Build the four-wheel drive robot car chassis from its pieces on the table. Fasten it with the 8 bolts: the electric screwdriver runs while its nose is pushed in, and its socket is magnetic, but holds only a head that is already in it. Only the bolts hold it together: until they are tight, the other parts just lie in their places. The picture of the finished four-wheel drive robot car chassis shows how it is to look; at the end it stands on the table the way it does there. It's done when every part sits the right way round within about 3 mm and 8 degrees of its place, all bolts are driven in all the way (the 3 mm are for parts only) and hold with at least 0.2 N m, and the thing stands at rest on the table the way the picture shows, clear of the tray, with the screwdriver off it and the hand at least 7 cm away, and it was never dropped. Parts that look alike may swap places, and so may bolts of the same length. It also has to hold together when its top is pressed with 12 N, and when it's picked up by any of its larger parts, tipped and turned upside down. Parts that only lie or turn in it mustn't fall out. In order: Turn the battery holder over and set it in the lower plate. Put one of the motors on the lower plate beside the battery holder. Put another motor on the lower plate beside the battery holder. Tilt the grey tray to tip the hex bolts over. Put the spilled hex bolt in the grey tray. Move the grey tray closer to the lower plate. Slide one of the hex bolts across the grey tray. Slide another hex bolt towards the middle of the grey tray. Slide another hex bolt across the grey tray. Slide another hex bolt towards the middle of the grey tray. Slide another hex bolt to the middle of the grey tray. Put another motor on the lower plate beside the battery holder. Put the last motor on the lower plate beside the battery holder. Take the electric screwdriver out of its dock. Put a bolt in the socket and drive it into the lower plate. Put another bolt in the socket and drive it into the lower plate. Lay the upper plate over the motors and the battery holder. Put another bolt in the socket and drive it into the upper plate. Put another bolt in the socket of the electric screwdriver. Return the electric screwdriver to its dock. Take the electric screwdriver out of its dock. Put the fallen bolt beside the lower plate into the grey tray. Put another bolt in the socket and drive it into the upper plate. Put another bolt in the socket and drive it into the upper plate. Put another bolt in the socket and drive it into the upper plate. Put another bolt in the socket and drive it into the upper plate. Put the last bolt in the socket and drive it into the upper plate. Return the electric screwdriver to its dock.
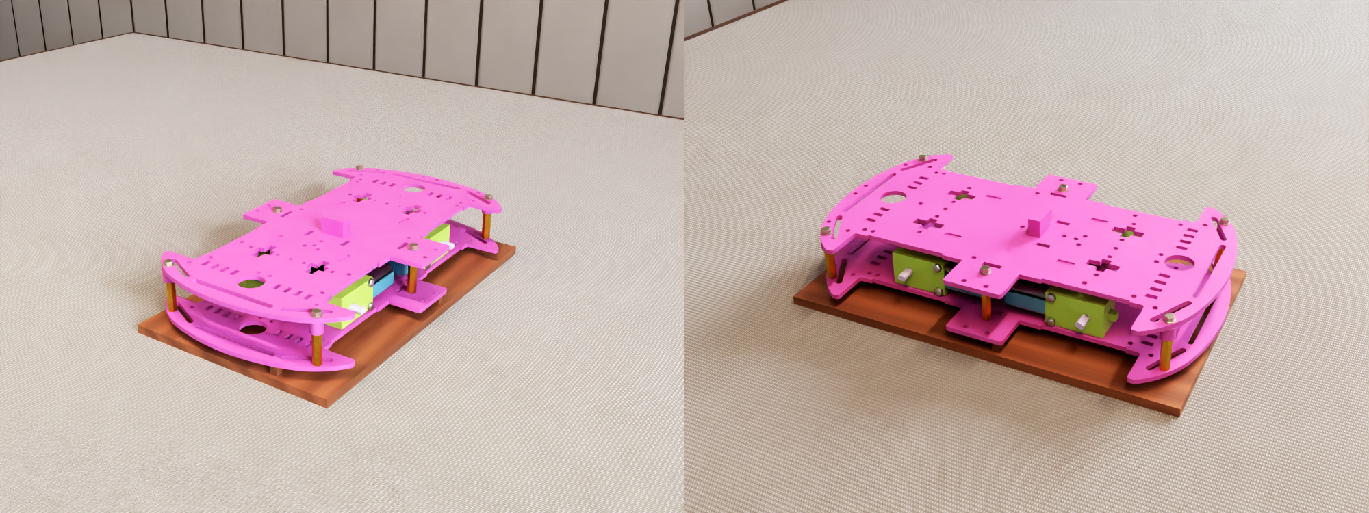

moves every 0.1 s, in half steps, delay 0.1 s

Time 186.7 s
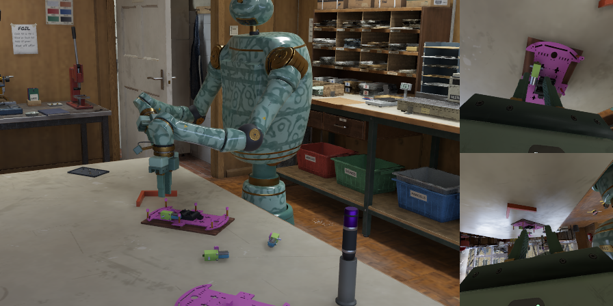C513 R431622797531577444579512560035e463599878 L452633673499600499540502592028e518591698

R487562589549478529500
R486570581545480528500
R485574573540482524500e504498512
R487566563536484521500
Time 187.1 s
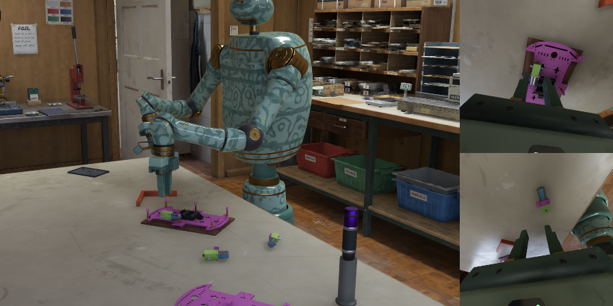C513 R429635813522594472568506573035e462595884 L452633673499600499540502592028e518592698

R491550548527488516500
R495532533518492511500
R498516516509496507500
hold
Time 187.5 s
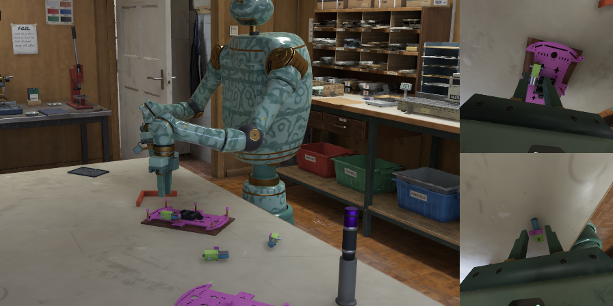C513 R427643820514598488563500578035e463596885 L452633673499600499540502592028e518592698

hold
hold
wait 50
R502508498502500500500
R505528491504498499500e511516478
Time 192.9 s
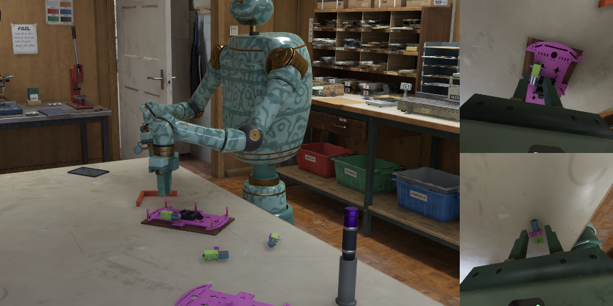C513 R427644820515598488563500578035e463596884 L452633673499600499540502592028e518592698

R504540489
R505540493502500502500
R503534495502500502500
R504526497
